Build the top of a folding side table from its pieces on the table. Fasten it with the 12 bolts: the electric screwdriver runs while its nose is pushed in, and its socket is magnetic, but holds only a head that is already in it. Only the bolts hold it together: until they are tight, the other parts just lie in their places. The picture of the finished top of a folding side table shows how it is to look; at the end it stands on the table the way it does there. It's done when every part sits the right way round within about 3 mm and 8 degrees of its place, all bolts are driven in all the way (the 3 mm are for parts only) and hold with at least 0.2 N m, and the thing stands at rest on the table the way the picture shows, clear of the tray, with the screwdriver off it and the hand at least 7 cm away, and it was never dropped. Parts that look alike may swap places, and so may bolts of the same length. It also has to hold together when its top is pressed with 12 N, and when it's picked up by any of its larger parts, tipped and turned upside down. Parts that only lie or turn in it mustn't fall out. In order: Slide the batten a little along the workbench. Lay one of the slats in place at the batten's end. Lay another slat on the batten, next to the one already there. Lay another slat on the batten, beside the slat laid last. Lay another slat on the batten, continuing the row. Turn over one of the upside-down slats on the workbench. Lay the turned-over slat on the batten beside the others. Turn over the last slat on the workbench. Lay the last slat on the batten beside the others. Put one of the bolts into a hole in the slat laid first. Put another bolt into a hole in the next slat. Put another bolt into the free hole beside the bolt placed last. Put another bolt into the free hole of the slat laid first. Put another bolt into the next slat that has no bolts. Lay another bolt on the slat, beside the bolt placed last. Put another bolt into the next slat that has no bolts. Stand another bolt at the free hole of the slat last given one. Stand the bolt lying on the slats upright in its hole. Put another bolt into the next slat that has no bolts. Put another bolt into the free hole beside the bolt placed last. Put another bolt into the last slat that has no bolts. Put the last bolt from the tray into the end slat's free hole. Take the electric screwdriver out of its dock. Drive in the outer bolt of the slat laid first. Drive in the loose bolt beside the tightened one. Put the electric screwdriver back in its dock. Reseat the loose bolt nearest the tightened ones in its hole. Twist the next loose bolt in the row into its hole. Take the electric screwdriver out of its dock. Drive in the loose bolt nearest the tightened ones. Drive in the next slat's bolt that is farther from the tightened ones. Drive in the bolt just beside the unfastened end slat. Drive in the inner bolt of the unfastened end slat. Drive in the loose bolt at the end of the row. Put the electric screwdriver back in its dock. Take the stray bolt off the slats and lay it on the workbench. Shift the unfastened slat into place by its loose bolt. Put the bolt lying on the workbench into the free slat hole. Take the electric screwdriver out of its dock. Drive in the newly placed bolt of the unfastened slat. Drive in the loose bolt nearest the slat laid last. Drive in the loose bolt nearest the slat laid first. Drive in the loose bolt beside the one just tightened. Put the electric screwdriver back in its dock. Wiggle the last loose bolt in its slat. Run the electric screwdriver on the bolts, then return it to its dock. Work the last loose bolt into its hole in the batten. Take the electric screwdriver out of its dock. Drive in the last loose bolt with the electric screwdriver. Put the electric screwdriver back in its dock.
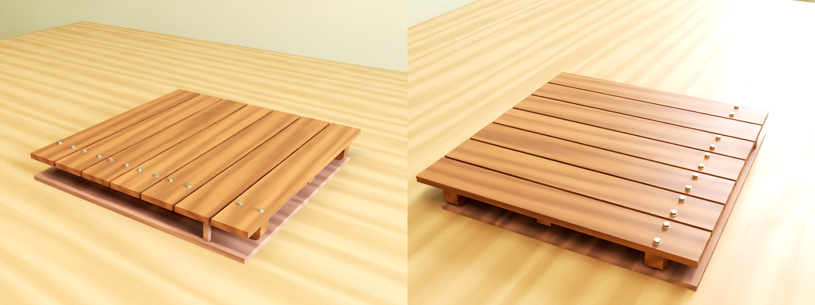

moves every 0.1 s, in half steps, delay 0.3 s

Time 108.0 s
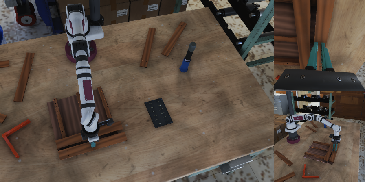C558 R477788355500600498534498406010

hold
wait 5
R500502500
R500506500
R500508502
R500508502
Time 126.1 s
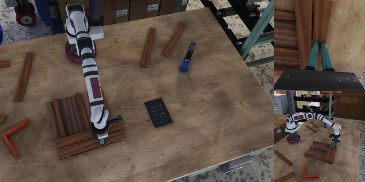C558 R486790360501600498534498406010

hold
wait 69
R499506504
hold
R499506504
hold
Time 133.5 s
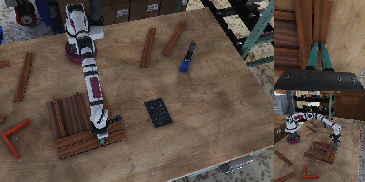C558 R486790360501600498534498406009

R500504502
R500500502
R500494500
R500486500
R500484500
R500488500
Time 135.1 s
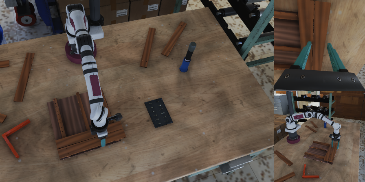C558 R486787361501600498534498406050

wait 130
R500494498
R500488498
R500480500
R496474501
R487468498500504500500
R473468497500510500504
R455472496500514500500
R435480498500520500500
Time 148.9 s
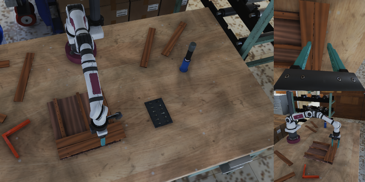C558 R485782361501600498534498406050

R417486501500526502500
R405490505500528502500
R398494510500530500500
R395498515498532502500
R396498521498532502504
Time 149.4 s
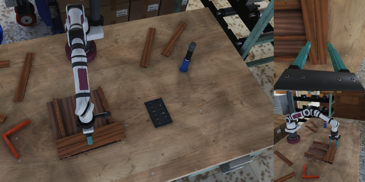C558 R468776360501600497516497401054

R399498526500532502503
R402500534500534502500
R404500540500534502500
R404500544500534502500
R407502547500534502500
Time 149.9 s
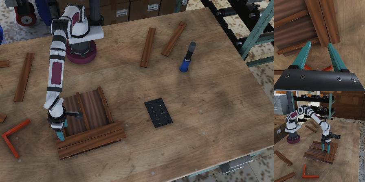C558 R441775365500600496486496401057

R410502555500534502500
R415502560500536500504
R420504565502536500500
R423508569502536502505
R428508572502536502500
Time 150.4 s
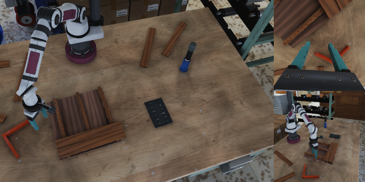C558 R416776378499600496455495411057

R433510579502538500500
R438508584502538500500
R445508587502538502500
R450510592502538502500
R456510595502538500505
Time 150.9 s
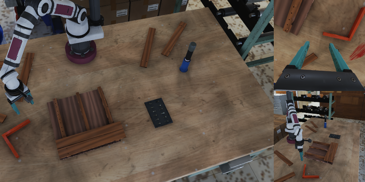C558 R396778398498600496427496431062

R463510598504540499500
R469510599504542499500
R478512602504542499497
R486514600504540499500
R494516589502536500500
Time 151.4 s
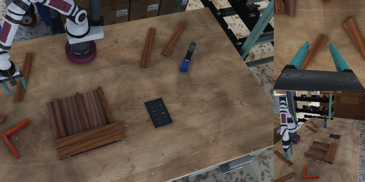C558 R383780423498600497407497462067

R499518575502532500500
R502518558504524499500
R503516540504516499500
R502514522502508500500
R502510510502504500500
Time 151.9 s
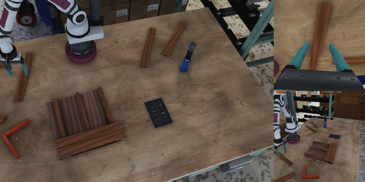C558 R381784446499600498400498495064

R500506502
hold
hold
hold
hold
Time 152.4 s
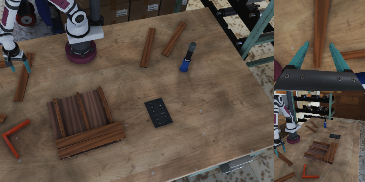C558 R381787451499600500400499501064

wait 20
R500500500500500500495
R500506500
R502516502500500500490
R502528502
R502538500
R502538500
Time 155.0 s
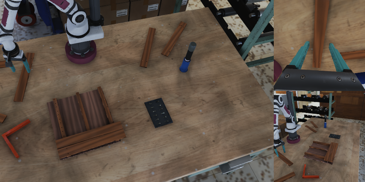C558 R381788451499600500400499501054

R502530502
R500520502
R500514500500500502503
hold
R500502500
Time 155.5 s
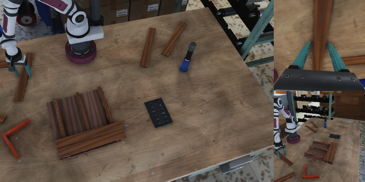C558 R382797451499600500400499501054

R500500500500500500496
hold
hold
hold
hold
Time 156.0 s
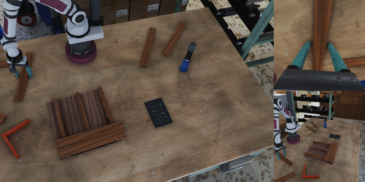C558 R382798451498600500400498501054

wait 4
R500500500500500500493
hold
hold
R500500500500500500493
hold
R500500500500500500493
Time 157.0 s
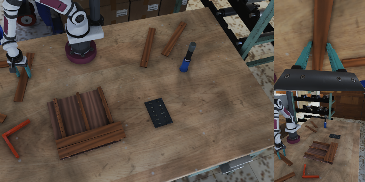C558 R382798451498600500400498501046

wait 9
R500498500
R500494500
R500486500
R498478500
R498468500
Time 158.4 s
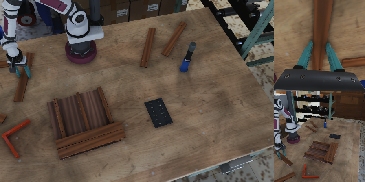C558 R382798451498600500400498501041

R499462496500498500500
R502460487500492500500
R506460477500486498500
R511466461500478498500
R518472444500470500500
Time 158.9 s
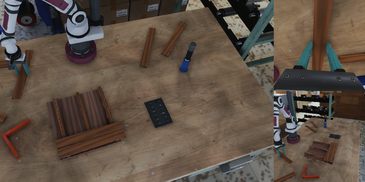C558 R381790450498600500400498500041

R524478431500462500500
R534482419500454498500
R543486413498450498500
R549488412498450498500
R554490415498450498500
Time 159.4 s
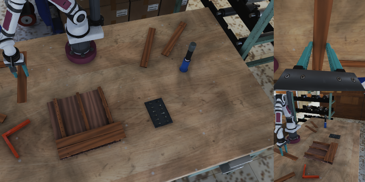C558 R386782436498600501404498473041

R562492416498450498500
R569494418497450496500
R572494424497450496500
R578496427498450498500
R583496432500450498500
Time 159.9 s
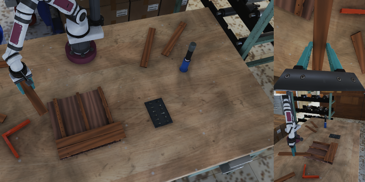C558 R401779413498600500427498432041

R588498435500450498500
R591500441498452498500
R594502446498454498500
R595502452499454496500
R598502456499454496500
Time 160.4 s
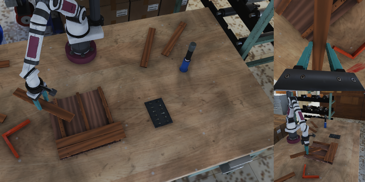C558 R423778395499600500465499406041

R601504461498454498500
R602506467498456498500
R595508475500460498500
R582516483500466498500
R567524488500472498500
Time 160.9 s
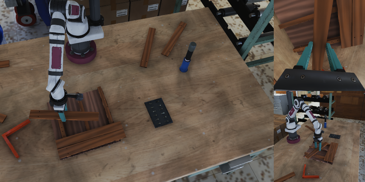C558 R449778384499600499508499400041

R547530491500480498500
R528530495500488498500
R514526498
R506520501
R502512500
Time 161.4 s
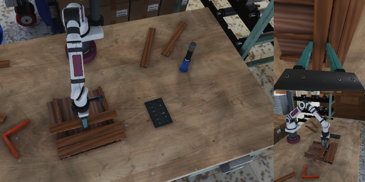C558 R467784380500600499533499406041

R500506500
hold
hold
hold
hold
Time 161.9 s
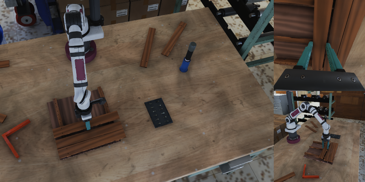C558 R468788380501600499534499406041

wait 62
R501504496
R503508493
R503510493498500500500
R501508494
R499506496
R500504498
hold
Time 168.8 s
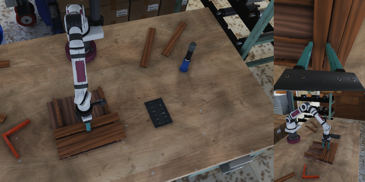C558 R469789379500600498534498406041

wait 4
R500500500500500500514
R500500500500500500509
hold
hold
hold
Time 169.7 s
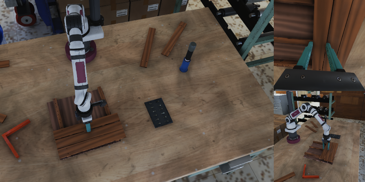C558 R469790378500600498534498406041

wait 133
R500498500
R500494500
R500490500
R500482500
R504474501
R515468503500498500500
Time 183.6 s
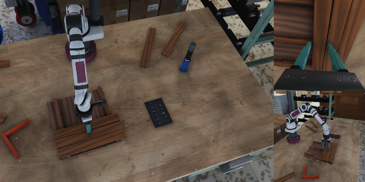C558 R469789378500600498534498406050

R528468507500494500504
R545472512500492500500
R562480519500490500500
R578488527500488500500
R589492533500486498500
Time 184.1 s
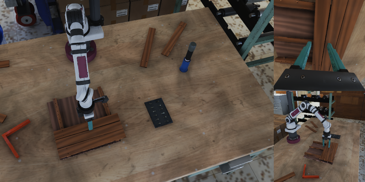C558 R473782380500600498537498407054

R595494540500484498500
R594496546500484498500
R593498552500482498504
R590498557500482498500
R586498562499484496500
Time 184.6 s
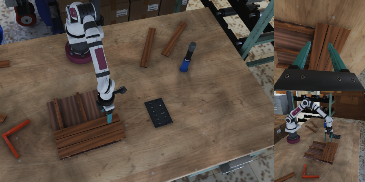C558 R496779388500600497548497412054

R583498566501484496500
R578498571502482498500
R574500574502482498500
R571500577502482498500
R568500581502482498505
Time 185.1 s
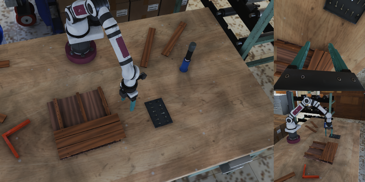C558 R519778405502600496561496421058

R562500586502484498500
R557502589502484498504
R553502592502482498500
R548502595504482499500
R542502598504482499500
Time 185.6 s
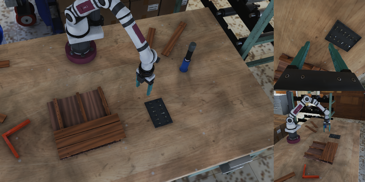C558 R536778427503600496573495432063

R535504601504482499500
R529506603504482499505
R523506604504482499500
R517506605502482500500
R511506606502482502497
